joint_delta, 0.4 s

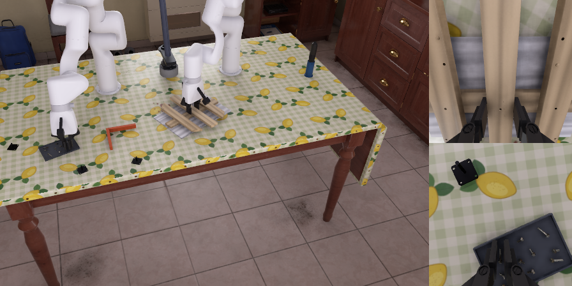R joints -11 17 -13 138 45 11 -58, 485 -552 795, 30 -5 -95, -14 -99 1, 10. L joints 28 16 14 131 -7 33 73, 396 20 805, 0 0 -100, 43 -90 0, 39. Camera 1942 -414 1961, -72 25 -65, 31 95 3

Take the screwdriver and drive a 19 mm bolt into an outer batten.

R491507511498515494487500 L501502499503498496502489
